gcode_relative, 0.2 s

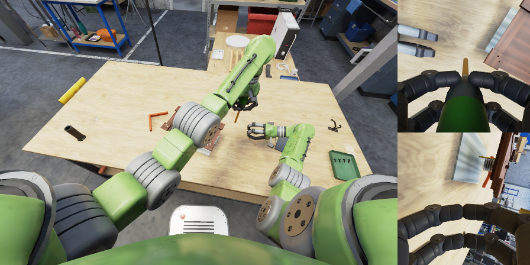R 534 -265 101, 26 88 -40, -6 43 90, 0, tips 18 -6 129, 18 6 129, -18 7 130, -18 -7 130. L 552 -191 275, 0 -3 -100, 0 100 -3, 7, tips 19 11 129, 18 -11 130, -18 -8 129, -18 10 129. Base. Camera 105 -3 751, 54 1 -84, 1 -100 0

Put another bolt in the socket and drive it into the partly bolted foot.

T1 G91 G1 X2.9 Y18.3 Z5.1 A-0.4 B-16.6 C6.2 S0.0
T2 G91 G1 X0.0 Y0.0 Z0.0 A0.0 B0.0 C0.0 S0.0
